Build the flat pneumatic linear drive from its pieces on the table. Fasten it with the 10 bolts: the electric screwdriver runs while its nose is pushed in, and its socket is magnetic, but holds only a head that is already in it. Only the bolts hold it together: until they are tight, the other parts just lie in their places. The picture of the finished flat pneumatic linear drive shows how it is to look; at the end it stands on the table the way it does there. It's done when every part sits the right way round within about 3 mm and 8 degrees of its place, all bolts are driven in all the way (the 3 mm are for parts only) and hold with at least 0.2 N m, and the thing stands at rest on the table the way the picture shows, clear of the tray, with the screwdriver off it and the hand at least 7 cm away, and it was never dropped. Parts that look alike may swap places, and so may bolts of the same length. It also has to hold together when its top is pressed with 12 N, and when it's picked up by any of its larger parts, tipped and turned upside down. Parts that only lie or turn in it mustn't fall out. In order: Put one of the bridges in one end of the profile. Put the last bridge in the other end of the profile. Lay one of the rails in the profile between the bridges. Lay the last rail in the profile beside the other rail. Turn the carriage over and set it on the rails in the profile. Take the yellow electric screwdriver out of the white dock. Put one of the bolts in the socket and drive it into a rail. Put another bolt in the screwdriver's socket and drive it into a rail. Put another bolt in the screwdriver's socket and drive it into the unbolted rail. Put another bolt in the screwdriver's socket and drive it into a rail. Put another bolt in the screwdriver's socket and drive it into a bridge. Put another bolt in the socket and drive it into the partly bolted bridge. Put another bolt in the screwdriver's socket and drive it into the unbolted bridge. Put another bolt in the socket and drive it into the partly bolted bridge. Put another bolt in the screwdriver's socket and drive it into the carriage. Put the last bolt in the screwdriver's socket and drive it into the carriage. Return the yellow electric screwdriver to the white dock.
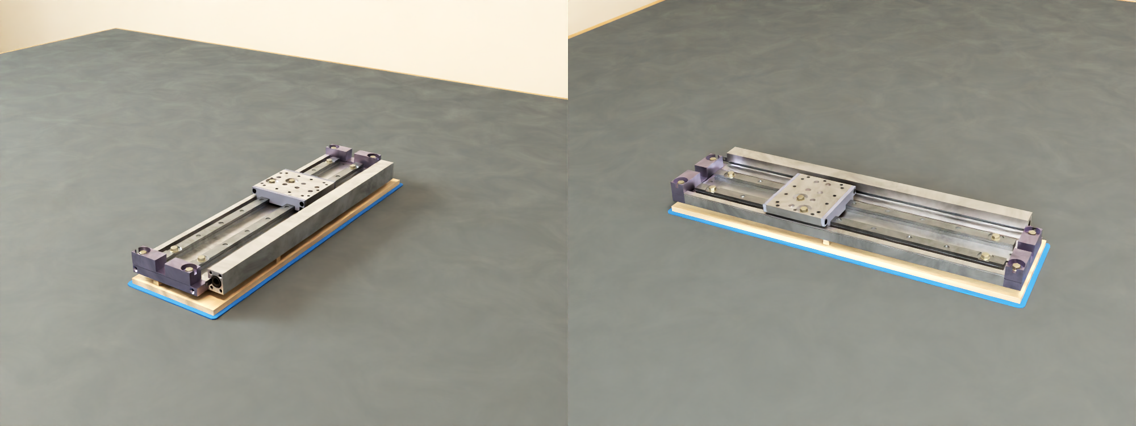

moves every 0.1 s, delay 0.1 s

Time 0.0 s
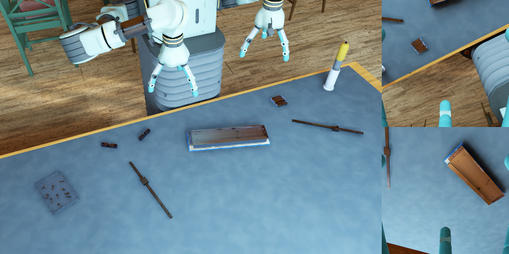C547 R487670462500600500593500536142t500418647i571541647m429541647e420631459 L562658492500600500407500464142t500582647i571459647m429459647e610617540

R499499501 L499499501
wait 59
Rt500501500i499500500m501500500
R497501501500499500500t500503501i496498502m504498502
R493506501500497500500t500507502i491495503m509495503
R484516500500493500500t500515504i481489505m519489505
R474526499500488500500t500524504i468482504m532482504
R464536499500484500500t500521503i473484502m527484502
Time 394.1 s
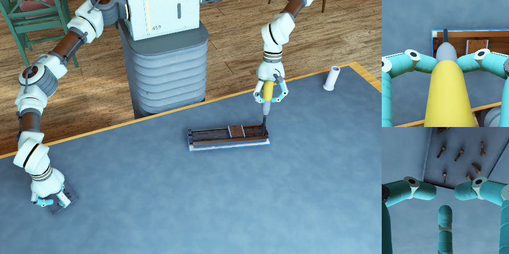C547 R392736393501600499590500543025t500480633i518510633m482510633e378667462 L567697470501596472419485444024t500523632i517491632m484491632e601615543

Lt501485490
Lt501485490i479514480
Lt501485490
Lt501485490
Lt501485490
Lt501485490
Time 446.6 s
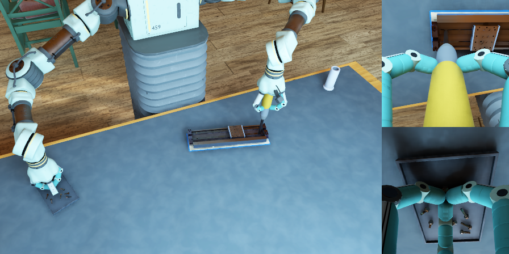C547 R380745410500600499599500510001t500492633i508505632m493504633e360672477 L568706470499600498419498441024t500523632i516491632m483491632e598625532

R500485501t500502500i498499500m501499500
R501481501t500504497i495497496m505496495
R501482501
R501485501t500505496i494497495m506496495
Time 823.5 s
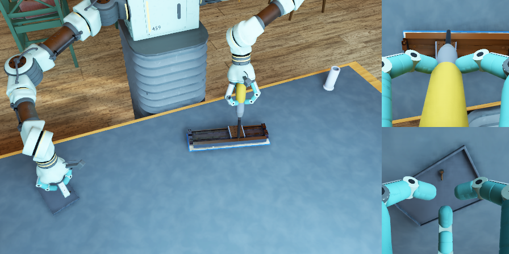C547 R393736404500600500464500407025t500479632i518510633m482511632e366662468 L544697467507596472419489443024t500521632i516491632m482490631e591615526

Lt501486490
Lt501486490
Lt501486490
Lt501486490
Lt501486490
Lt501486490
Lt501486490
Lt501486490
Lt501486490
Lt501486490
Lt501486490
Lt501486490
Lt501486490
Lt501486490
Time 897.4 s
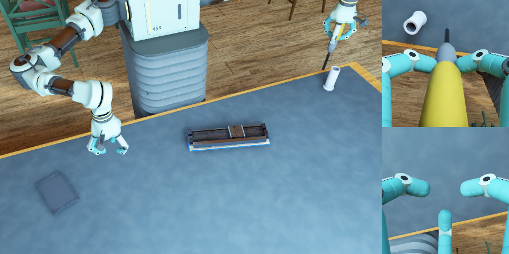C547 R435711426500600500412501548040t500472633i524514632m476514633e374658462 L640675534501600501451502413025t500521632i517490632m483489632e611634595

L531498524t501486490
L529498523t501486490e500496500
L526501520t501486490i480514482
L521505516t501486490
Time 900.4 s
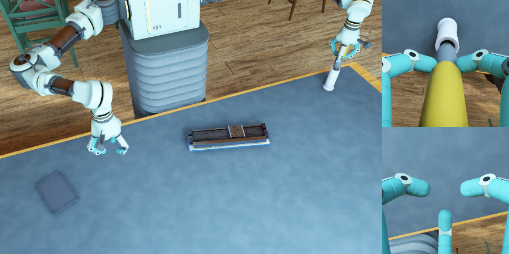C547 R435711426500600500412500548040t500472633i524514632m476514633e374657462 L658706546501600501451502413024t500521632i517490632m483489632e611642599

L499503500t501486490
L499504500t501486490
L499504501t501486490
L499504501t501486490i479514481
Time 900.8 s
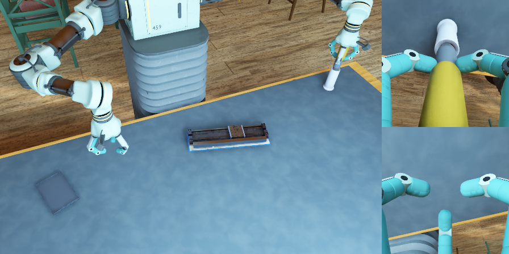C547 R435711426500600500412500548040t500472633i524514632m476514633e374657462 L658709546501600501451502413024t500521632i517490632m483490632e611642599

L499497501t501486491i480513482
hold
Lt501486490
Lt501486490i480514481
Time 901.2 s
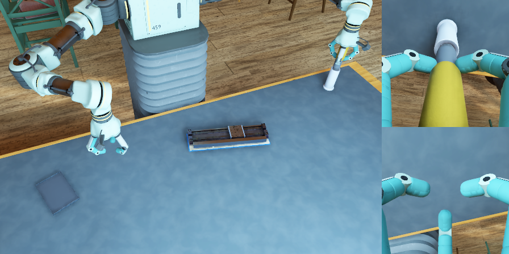C547 R435711426500600500412501548040t500472633i524514632m476514633e374657462 L658709546501600501452502413024t500521632i517490632m483490632e611642598

Lt501486490
Lt501486490
L499498502t501489493i484511487m511505493
Lt500496498i494504496m504502498
Lt500501500i500499500m499500500
Lt500502500i501499500m499499500
Lt500503499i502499499m498498499
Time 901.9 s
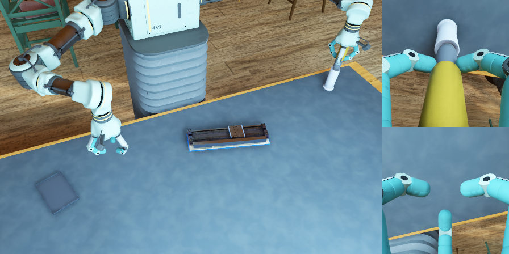C547 R435711426500600500412501548040t500472633i524514632m476514633e374657462 L658708546501600501451502413027t500522632i518490633m482490632e611642599

Lt500503499i503498499m497498499
Lt500510502i511494501m490494502
Lm491495503
Lt500506502i506496502
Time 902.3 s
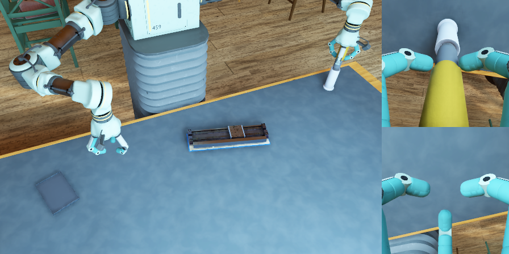C547 R435711426500600500412501548040t500472633i524514632m476514633e374657462 L658708546501600501452502413038t500528632i523487633m478487632e611642599

hold
Lt500501502i501499502m498499502
L499497500
L499494500t500501502i503499504m496498504
L499488500t500502502
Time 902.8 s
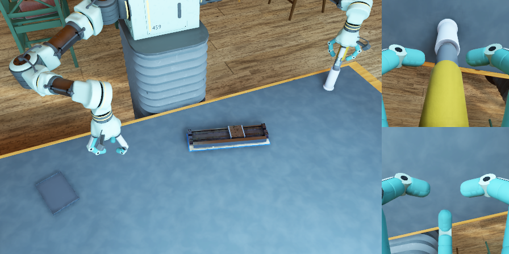C547 R435711426500600500412501548040t500472633i524514632m476514633e374657462 L658708546501600501452502413053t500535636i530482636m470482636e611642599

L499481501i503499503m497499503
L499471502t500505505i503498504m497499504
L498462501t500503503m498499503
L498454501t500504505i502498504m498499504
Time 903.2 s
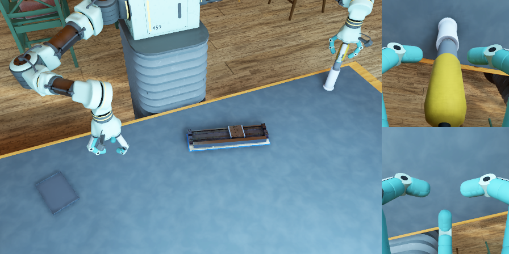C547 R435711426500600500412500548040t500472633i524514632m476514633e374657462 L659703546502600501451502413061t500537639i534481640m466481640e611641599

L497450501499500501500t500502503
L498452501t500502503i502499503m498499503
L499458501t500502503m498499503
L500468500t500502502
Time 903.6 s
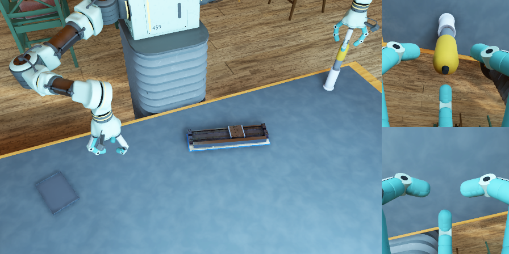C547 R435711426500600500412501548040t500472633i524514632m476514633e374657462 L658686546501600500451500413068t500542644i537479645m463479644e611638599

L499478500
L499488501i500500501
L498494501
hold
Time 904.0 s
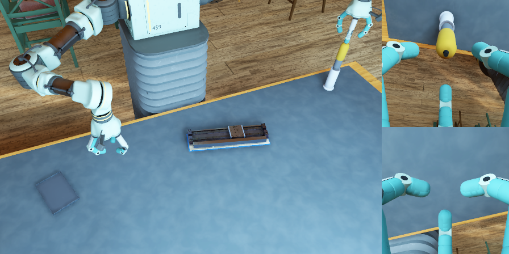C547 R435711426500600500412500548040t500472633i524514632m476514633e374657462 L659678546501600500451500413071t500543646i538478646m462478647e611635596

hold
hold
hold
hold
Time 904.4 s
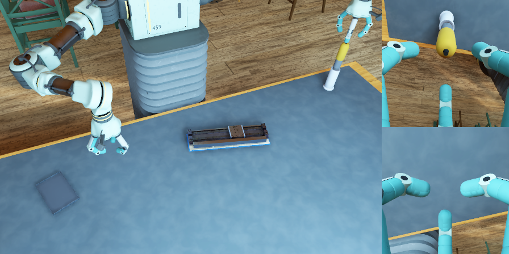C547 R435711427500600500412501548040t500472633i524514632m476514633e374657462 L658677546500600500451500413071t500544646i538478646m462478647e611635596

hold
hold
hold
hold
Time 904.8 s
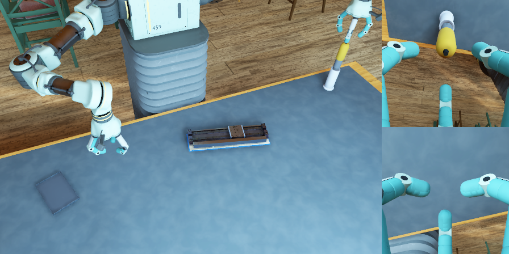C547 R435711426500600500412501548040t500472633i524514632m476514633e374657462 L658677546500600500451500413071t500544646i538478646m462478647e611635596

done
